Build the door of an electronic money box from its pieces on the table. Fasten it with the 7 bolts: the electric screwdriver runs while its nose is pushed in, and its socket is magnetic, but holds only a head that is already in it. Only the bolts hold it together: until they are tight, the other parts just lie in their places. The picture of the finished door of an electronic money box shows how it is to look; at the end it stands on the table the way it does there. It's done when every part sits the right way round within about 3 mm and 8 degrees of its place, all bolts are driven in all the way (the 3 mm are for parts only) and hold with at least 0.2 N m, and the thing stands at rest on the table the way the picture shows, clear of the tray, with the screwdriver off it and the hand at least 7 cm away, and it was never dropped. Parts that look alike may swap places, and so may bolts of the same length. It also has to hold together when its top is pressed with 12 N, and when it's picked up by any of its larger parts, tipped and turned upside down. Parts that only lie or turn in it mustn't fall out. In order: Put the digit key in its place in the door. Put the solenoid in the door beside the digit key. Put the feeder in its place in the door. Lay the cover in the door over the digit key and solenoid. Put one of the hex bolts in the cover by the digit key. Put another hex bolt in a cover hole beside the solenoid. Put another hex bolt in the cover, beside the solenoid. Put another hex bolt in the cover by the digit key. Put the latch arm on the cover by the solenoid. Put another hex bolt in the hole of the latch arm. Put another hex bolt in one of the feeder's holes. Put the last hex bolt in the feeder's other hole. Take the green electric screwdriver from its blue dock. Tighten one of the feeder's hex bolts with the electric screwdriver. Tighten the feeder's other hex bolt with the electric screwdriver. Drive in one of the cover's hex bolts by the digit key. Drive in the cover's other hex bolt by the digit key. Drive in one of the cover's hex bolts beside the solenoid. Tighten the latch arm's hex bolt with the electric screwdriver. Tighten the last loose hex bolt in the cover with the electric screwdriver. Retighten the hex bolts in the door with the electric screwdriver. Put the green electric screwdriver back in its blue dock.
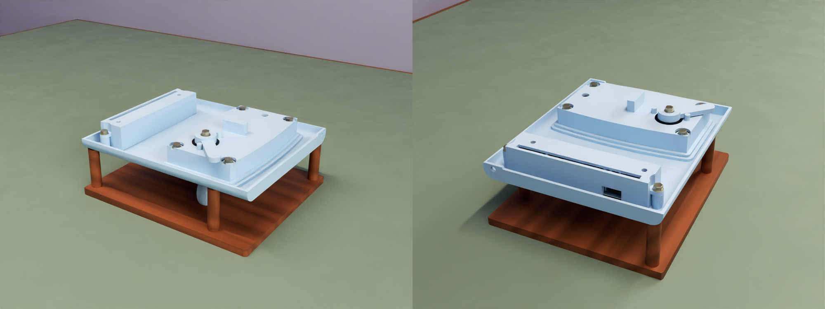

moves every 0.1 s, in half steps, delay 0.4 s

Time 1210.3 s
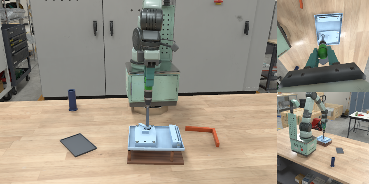C521 R511575475499600501512501401031e520462535

R498486498
R498492500
hold
hold
hold
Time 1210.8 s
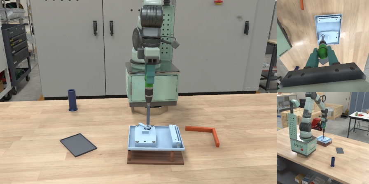C521 R512572475499600501511501401031e519461537

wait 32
R500500500
R500504500
R500508500
R500510500
R500508500
R500508500
R500508500
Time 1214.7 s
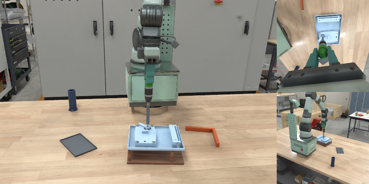C521 R511573475499600501511501401031e519461537

R500508500
R500508500
hold
hold
R500504500
